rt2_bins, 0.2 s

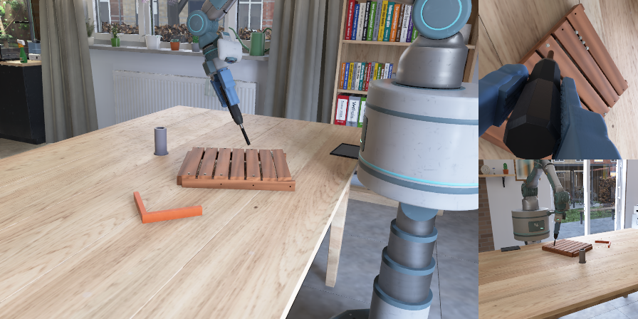R 563 12 186, -46 5 -89, -73 55 41, 29. Base. Camera 65 1122 405, 37 -87 -32, -92 -40 3

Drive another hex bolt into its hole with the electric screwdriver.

0 117 131 131 124 118 119 255 128 128 128
